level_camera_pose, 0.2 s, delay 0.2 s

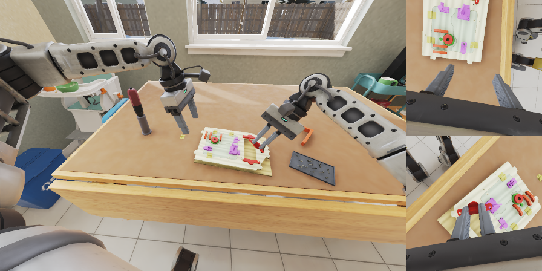R 188 324 323, -50 86 -11, -71 -33 62, 17. L -42 265 362, 26 96 -1, -32 7 -95, 72. Base. Head 20 42. Camera 455, 0 67 74, 100 0 0
R547581331450586489429467562017 L489566340526596499468507405072 B500500500 E500500

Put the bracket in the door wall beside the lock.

R547592331492600497404494528000 L479568343500600500458500409072
